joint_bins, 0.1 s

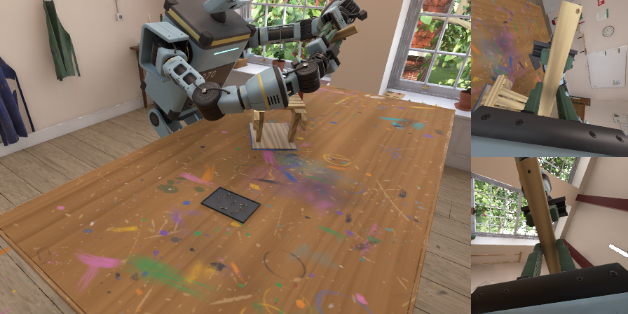R joints 101 22 -51 69 -13 51 -24, 634 -19 412, 0 90 43, -50 -37 78, 27. L joints 129 29 -74 75 136 -62 14, 589 11 397, 0 -91 -42, -50 -37 78, 27. Torso joints 353. Base. Camera 974 -1061 563, -50 71 -50, 81 58 2

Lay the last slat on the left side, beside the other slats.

128 128 128 128 128 128 128 1 128 128 128 128 128 128 128 118 128 128 128 128
